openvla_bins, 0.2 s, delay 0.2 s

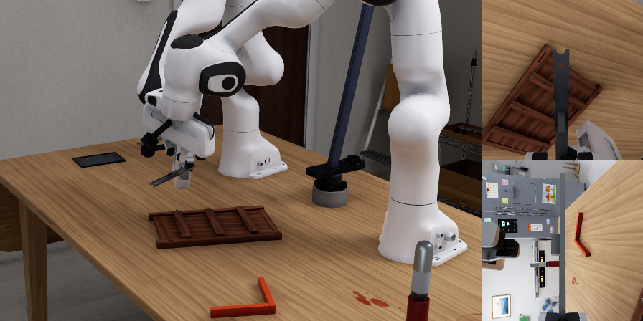R -128 9 1882, 23 51 -83, -14 86 49, 4. L -153 -17 1802, -13 86 50, -77 -41 50, 22. Camera 774, 2 -95 -31

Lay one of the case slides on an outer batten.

128 128 128 128 128 128 0 127 136 132 126 128 128 71
